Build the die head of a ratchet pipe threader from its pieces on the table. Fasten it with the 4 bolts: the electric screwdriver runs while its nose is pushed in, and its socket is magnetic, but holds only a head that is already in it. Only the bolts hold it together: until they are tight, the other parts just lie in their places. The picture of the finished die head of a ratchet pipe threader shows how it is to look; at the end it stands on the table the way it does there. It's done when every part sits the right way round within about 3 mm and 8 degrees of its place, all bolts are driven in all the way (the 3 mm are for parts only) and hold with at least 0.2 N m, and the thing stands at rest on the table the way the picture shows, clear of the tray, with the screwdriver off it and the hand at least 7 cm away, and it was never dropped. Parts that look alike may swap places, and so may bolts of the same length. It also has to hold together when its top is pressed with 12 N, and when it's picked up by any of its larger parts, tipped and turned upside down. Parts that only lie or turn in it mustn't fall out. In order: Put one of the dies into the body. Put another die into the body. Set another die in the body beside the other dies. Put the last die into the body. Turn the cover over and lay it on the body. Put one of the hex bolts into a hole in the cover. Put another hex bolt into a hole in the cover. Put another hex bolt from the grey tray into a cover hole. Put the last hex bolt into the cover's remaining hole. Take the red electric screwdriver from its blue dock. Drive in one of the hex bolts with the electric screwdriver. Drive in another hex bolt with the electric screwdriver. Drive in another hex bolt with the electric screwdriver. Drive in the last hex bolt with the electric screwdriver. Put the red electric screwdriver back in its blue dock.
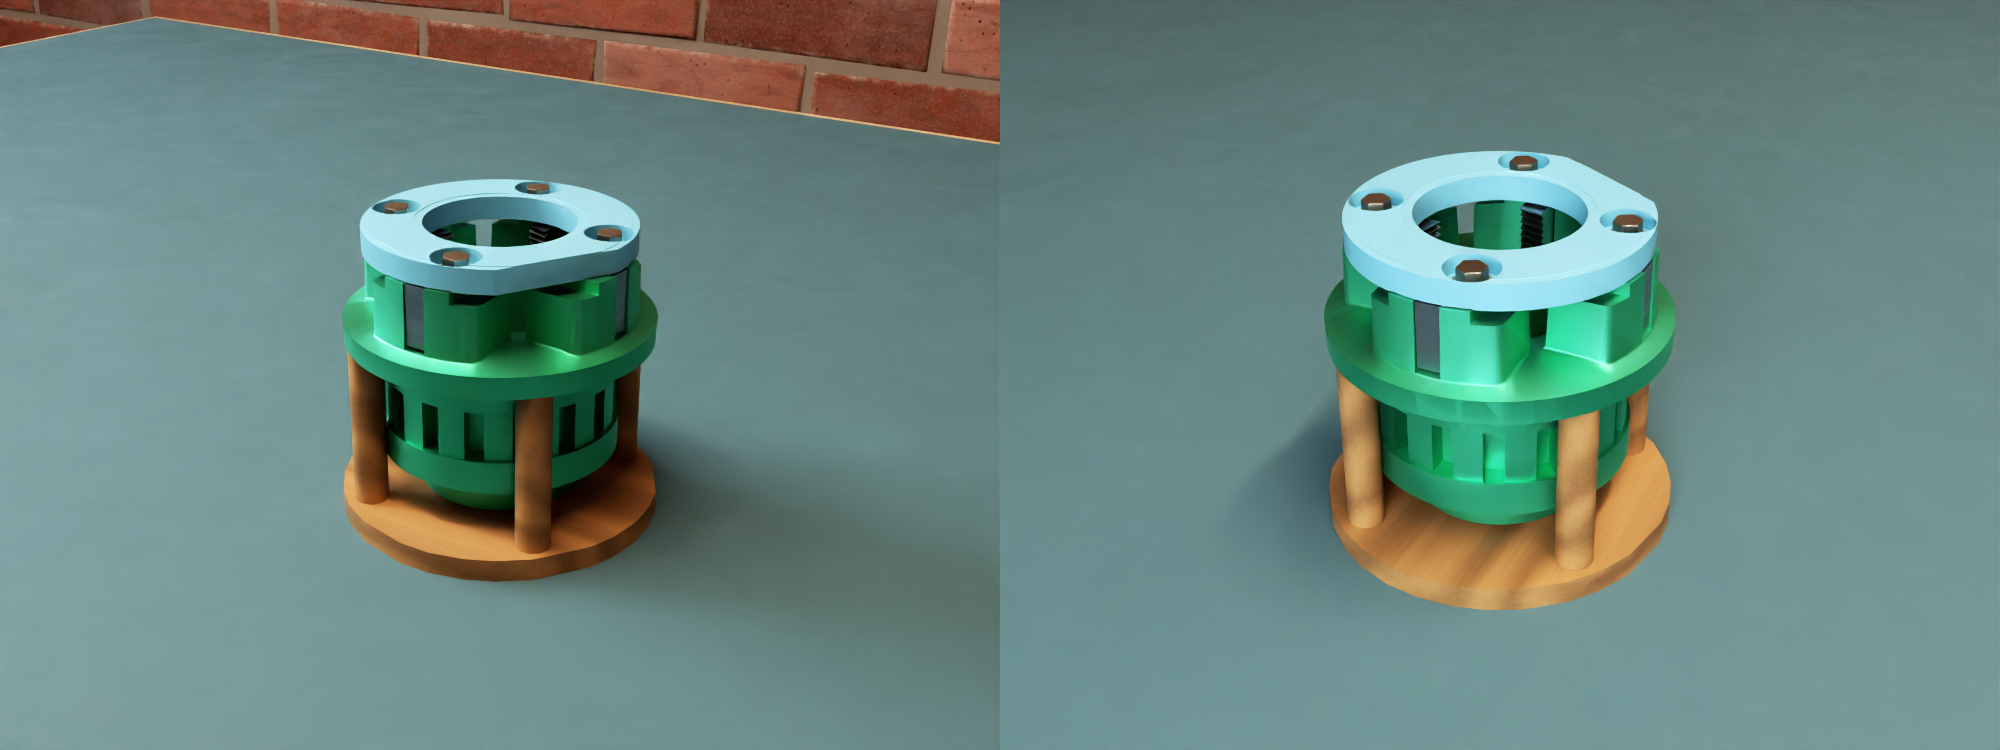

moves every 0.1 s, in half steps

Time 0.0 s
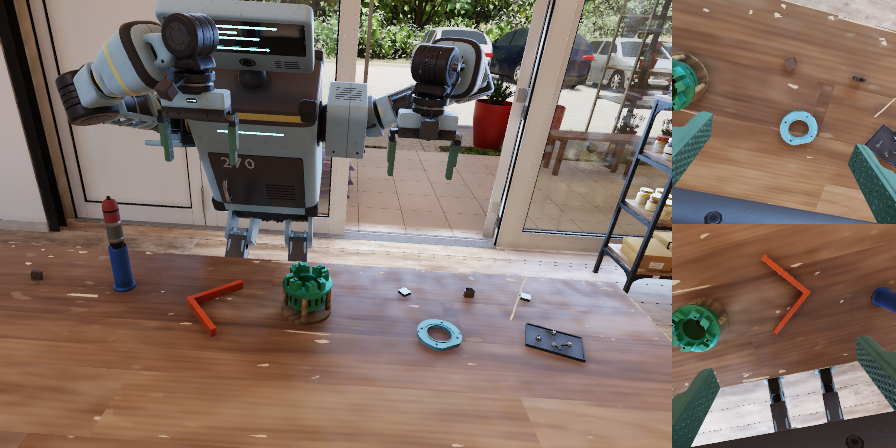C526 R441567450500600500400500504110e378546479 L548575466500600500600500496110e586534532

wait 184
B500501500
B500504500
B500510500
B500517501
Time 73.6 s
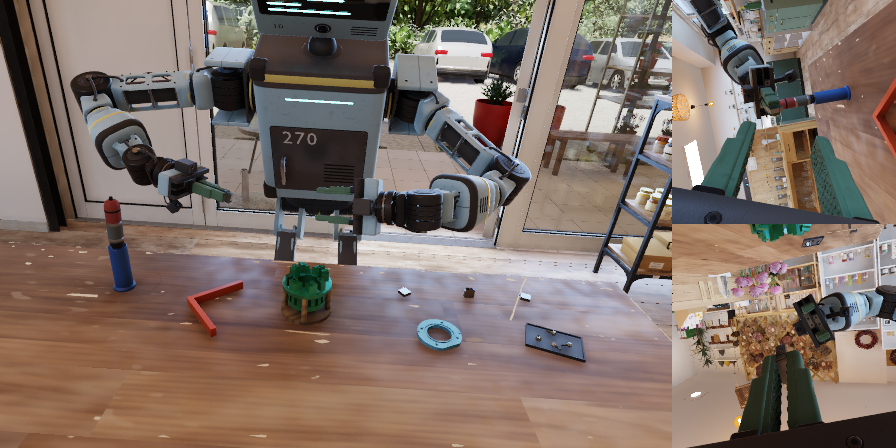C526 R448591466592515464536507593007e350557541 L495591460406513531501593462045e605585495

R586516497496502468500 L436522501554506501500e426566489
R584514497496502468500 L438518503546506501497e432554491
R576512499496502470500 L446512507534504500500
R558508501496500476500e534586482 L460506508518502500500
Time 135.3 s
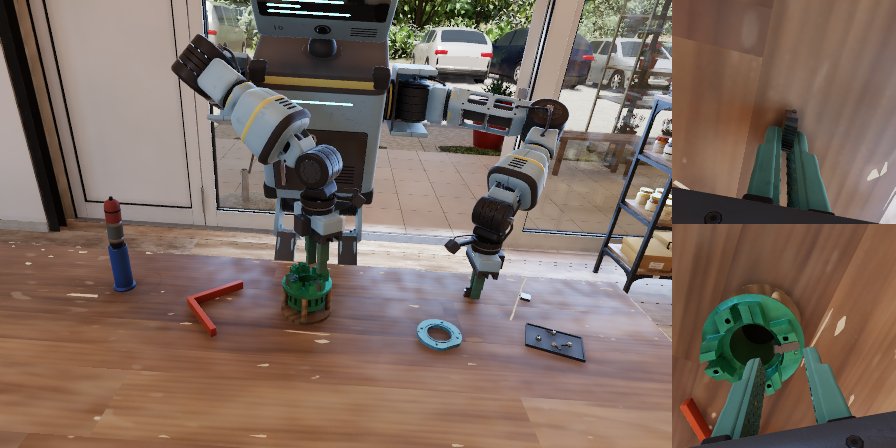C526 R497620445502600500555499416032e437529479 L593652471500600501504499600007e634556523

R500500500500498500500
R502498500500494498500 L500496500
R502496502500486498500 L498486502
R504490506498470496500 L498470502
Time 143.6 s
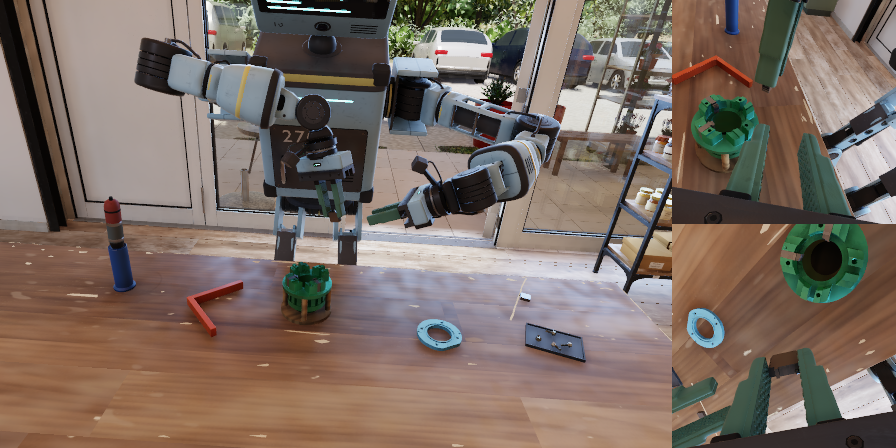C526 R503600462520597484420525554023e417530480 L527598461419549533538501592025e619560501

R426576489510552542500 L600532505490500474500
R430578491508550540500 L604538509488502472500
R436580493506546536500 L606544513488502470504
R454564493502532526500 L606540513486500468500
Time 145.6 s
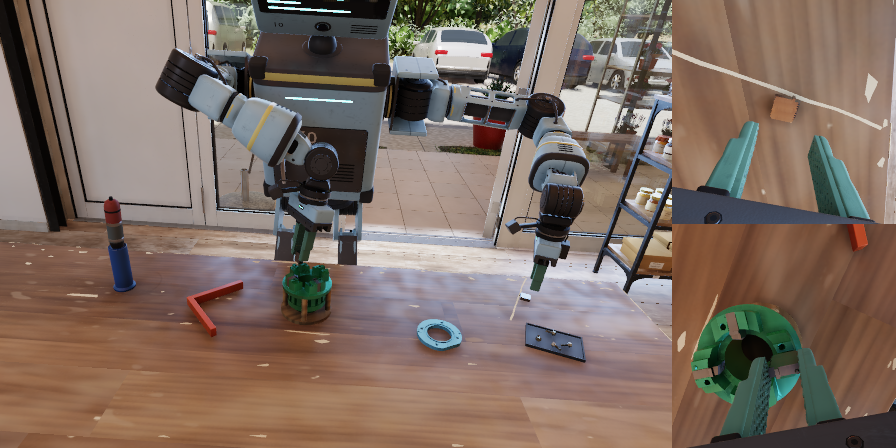C526 R487623460482598489445499583023e429535478 L628642471500600501540499592042e639555540

L500520500
L500508500
hold
hold
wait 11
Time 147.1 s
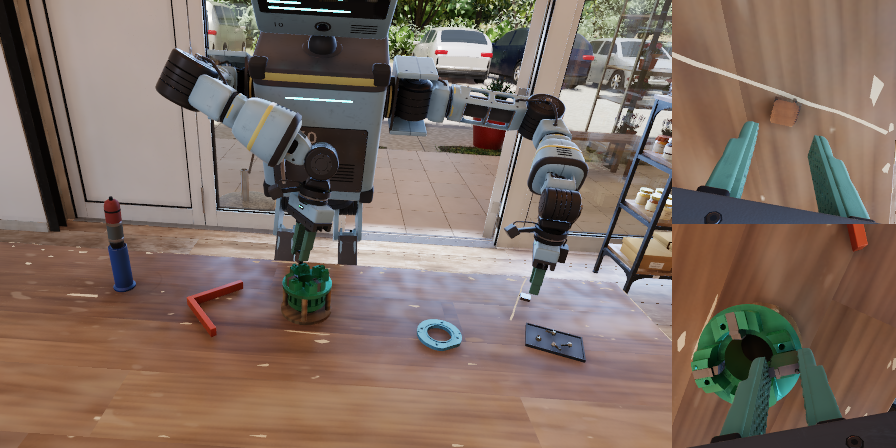C526 R487623460482598489445499583023e429535478 L628644471500600501540499592042e639556539

R500504500
R500508500500500502500
R500508500
R502506500
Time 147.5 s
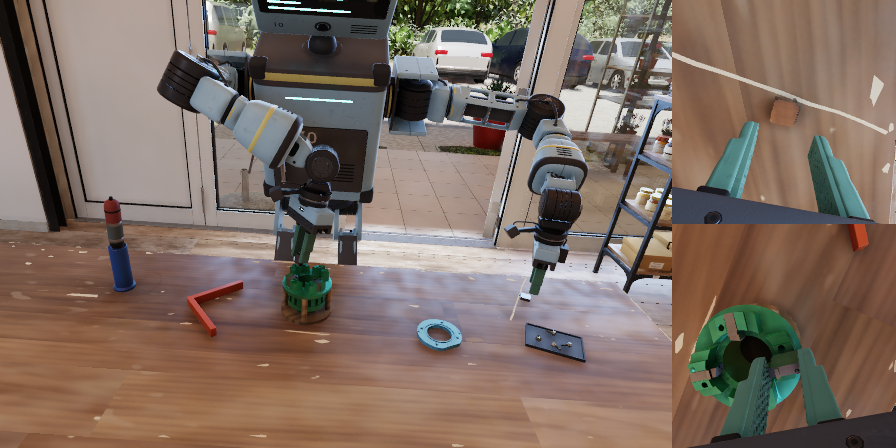C526 R487624460481597489445499583023e429536478 L628644471500600501540499592042e639556540

R502504500
R502504502
R502502502500500498500
R502502502502500494500
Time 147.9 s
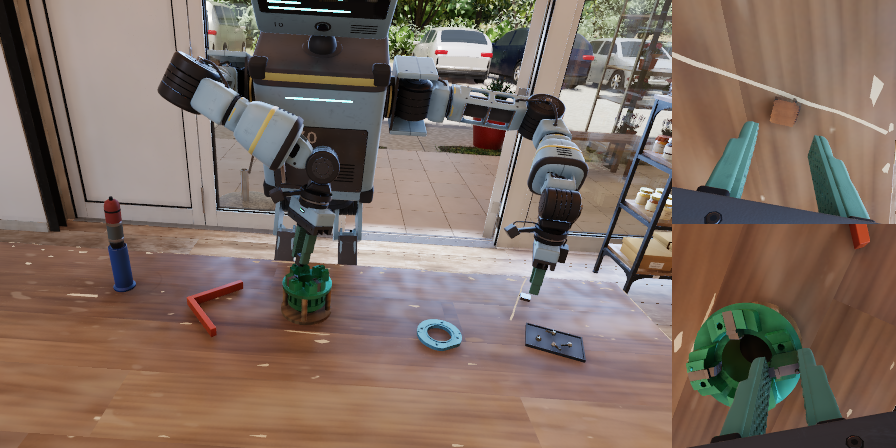C526 R487625460481598489445499583023e430536478 L628644471500600501540499592042e639556540

R500502500506502490500
R498502500510500486500
R498504498510500484500
R498504498510500484500
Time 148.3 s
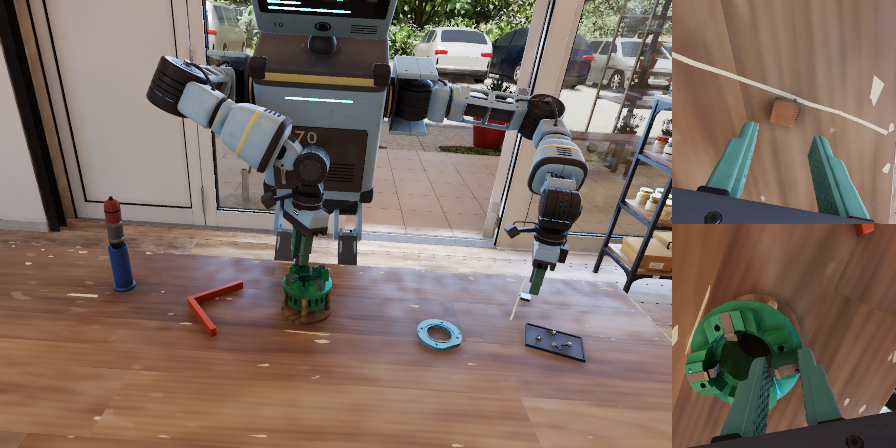C526 R487626460492600495445499583023e424538477 L628644471500600501540499592042e639556539

R498506500508500486500
R498508500506500490500
R500510500504500494500
R502512498
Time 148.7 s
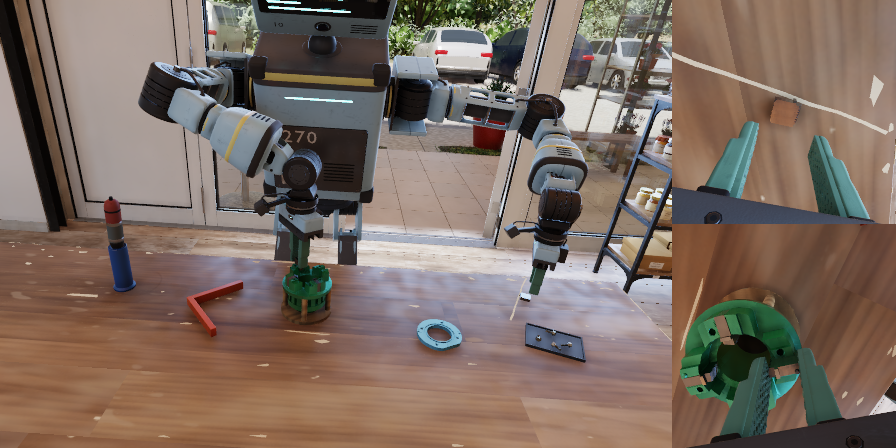C526 R487627460498600499445499583023e419541478 L628644471500600501540499592042e639556540

R500512500
R500510500
R500510500
R500508500
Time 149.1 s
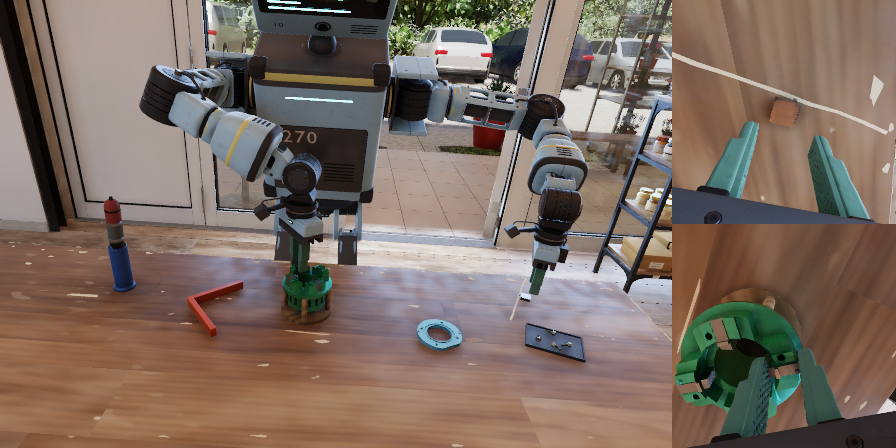C526 R487630460498600499445499583023e419543477 L628644471500600501540499592042e639556540

R500504500
R500502500
hold
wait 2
R500500500500500500515
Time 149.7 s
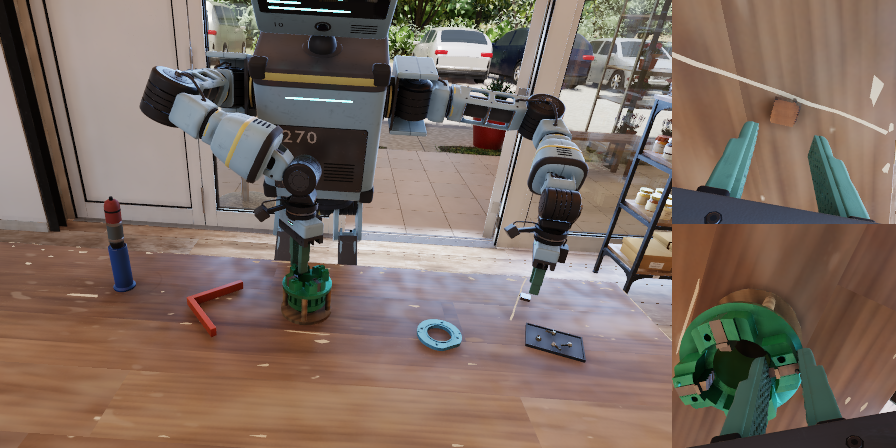C526 R487630460498600499445499583023e420543477 L628644471500600501540499592042e639556540

R500500500500500500509
hold
hold
hold
R500500498
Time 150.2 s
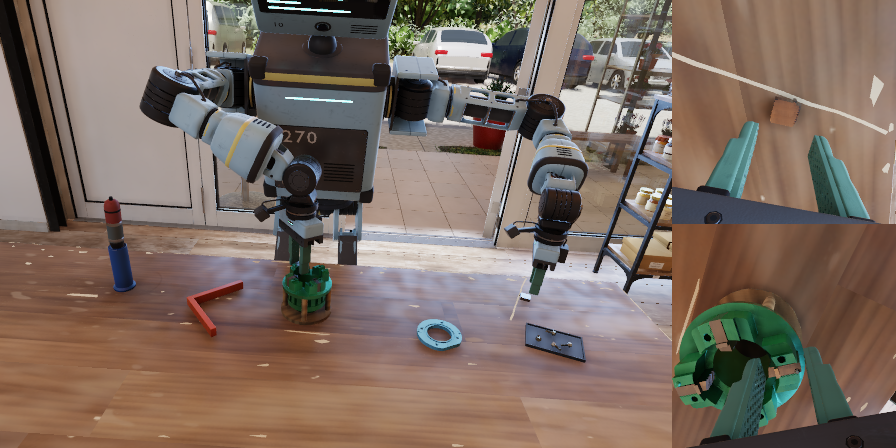C526 R487630460498600499445500583032e420543477 L628644471500600501540499592042e639556539

R502500496
R504500496
R504500496
R502500496
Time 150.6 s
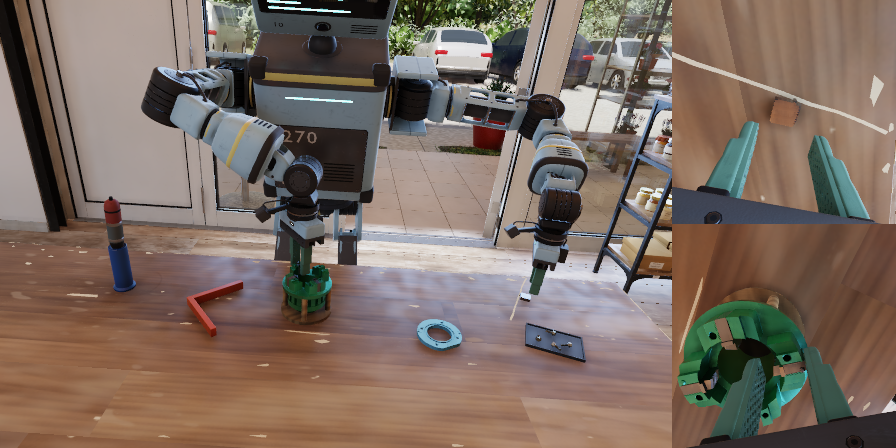C526 R488630459498600499445499583032e420544477 L628644471500600501540499592042e639556539

R502500496
R502500496
hold
R502500496
R500500500500500500500
hold
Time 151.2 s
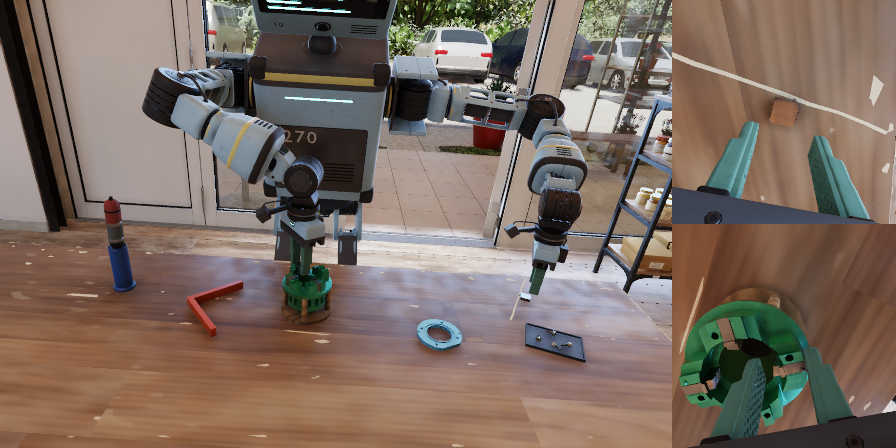C526 R488630459498600500445499583032e421544477 L628644471500600501540499592042e639556539

hold
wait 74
R500498500 L500504500
R500496500 L500508500
R498484502 L500518500500502500500
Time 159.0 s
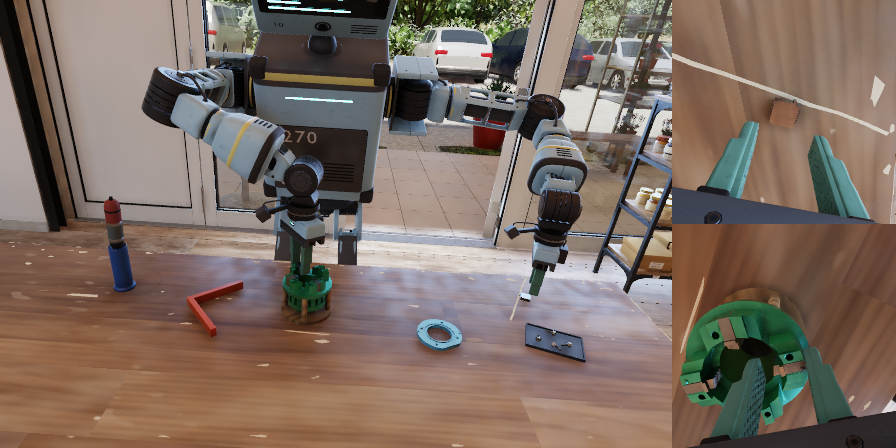C526 R488630459498600500445499583032e420544477 L628645471500600501540499592042e639556539

R498470504 L500528498
R500458502 L500532498
R500456500 L500530500
R500468500 L500518500
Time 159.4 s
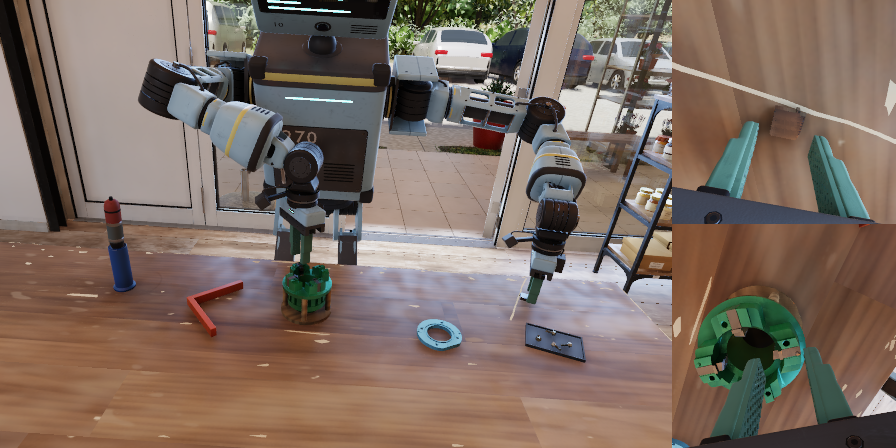C526 R487622459498600500445499583032e419539478 L628651471500600501541499591042e638557537

R500482500 L498510500
hold
hold
L500498500500500500460
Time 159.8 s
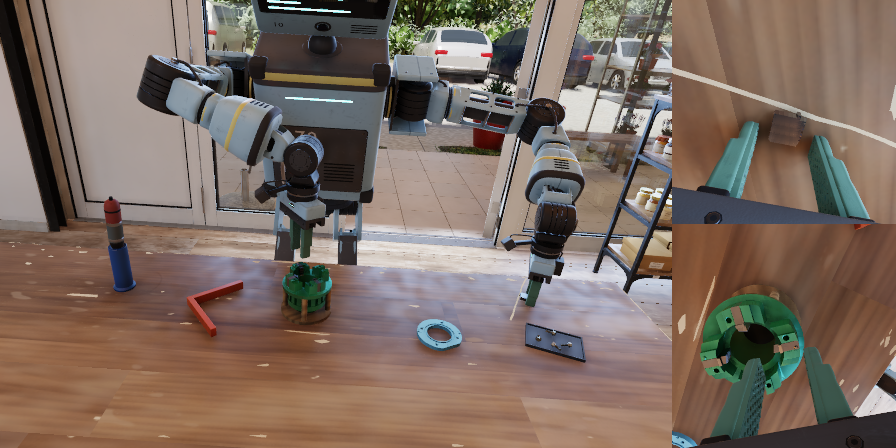C526 R487620459498600500445499583032e418538478 L628652471500600501541499591042e638558536

L500498500500500500460
L500500500500500500460
hold
hold
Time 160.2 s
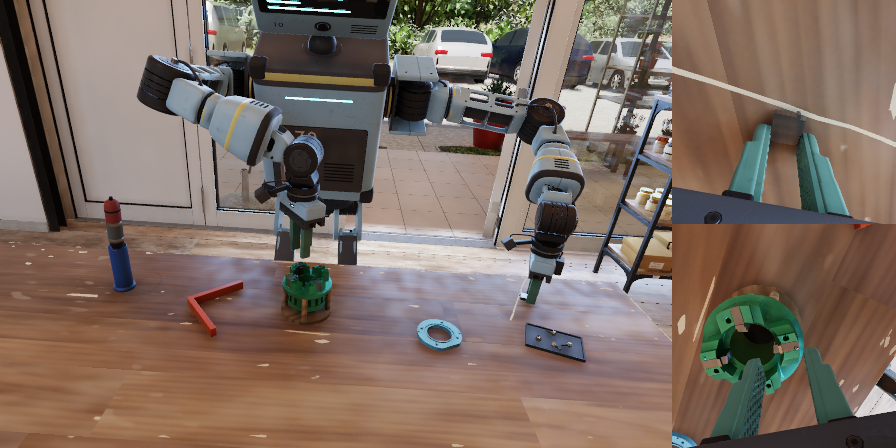C526 R487620459498600500445499583032e418538478 L628652471500600501541499591023e638558536

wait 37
L500500500
R502498500500504500500 L500498500
R502494500500512498500 L500490500
R504490500502528496500 L500474500
